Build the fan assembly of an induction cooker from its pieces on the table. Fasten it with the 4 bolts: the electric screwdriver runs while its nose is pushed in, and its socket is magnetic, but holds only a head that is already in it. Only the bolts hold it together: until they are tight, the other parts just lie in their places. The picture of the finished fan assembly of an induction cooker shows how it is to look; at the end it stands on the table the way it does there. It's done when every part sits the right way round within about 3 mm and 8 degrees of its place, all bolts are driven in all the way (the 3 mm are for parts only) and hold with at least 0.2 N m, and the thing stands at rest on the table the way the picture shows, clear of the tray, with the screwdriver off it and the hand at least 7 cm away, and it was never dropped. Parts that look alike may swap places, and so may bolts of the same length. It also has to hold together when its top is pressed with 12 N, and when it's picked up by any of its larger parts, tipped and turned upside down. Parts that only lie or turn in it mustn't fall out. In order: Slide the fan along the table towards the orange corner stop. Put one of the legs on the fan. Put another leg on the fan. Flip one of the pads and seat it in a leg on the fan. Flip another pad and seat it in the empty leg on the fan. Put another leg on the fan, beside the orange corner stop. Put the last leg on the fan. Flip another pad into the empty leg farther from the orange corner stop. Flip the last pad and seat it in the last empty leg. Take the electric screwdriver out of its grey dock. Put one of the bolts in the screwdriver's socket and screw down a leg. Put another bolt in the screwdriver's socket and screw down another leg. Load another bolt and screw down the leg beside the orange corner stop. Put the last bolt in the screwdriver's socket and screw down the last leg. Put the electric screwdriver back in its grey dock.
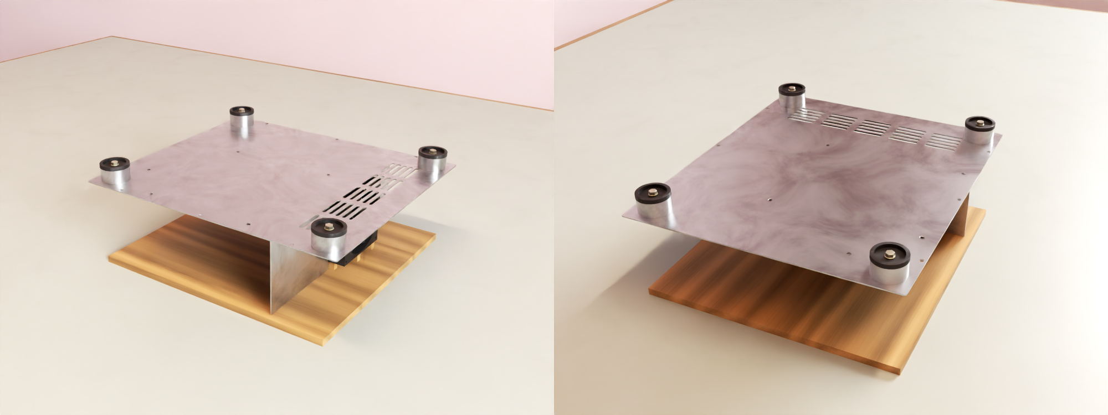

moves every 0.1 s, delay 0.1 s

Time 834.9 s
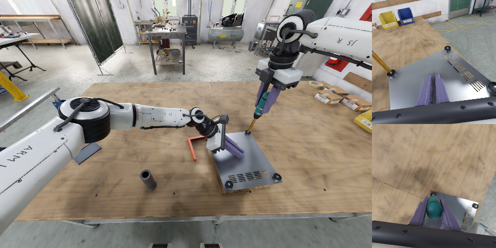C545 R577577347513599504526501403033e607515280 L559613316577561481476500403009e444545297 E500545

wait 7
R500500500
R500499500
R500497501
hold
R500498500
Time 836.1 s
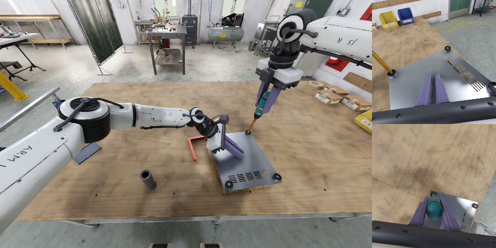C545 R577576346513599503526500403033e607515280 L559613316577561481475500403009e444545297 E500545

hold
R500500500
R500501501
R500501501
R500501500
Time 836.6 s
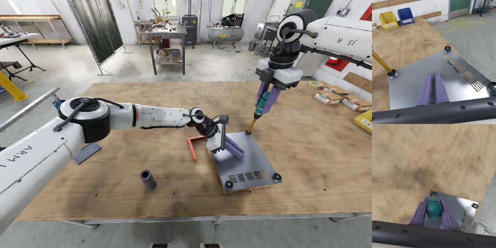C545 R577576346513599504526500403033e607515280 L559613316577561481475500403009e444545297 E500545

R500501500
hold
hold
hold
hold
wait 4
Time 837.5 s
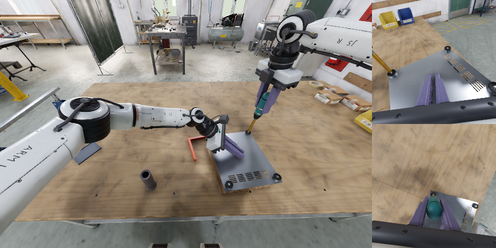C545 R577577346513599504526500403033e607515280 L559613316577561481475500403009e444545297 E500545

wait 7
R500502500
R500504500e499498500
Le502497500
R500504501
hold
